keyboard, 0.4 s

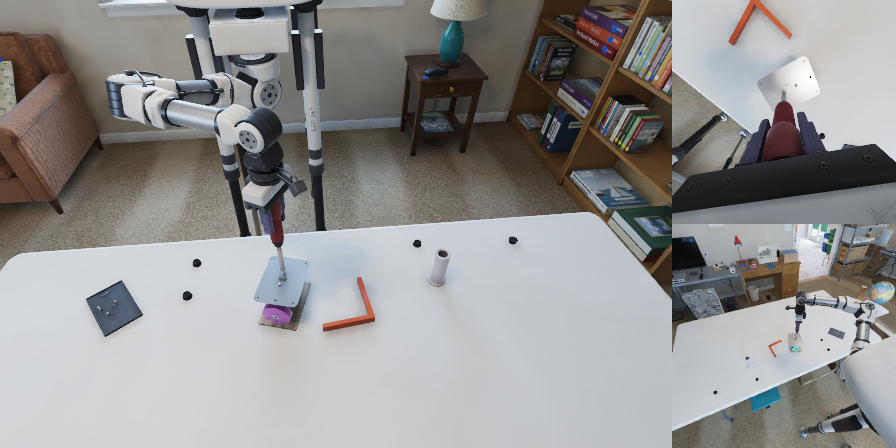R -140 577 619, 0 100 0, -41 0 -91, 37. Base. Camera 851, -1 69 73, 100 1 0

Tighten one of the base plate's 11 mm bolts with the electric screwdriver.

> d3 f5 s2 x36
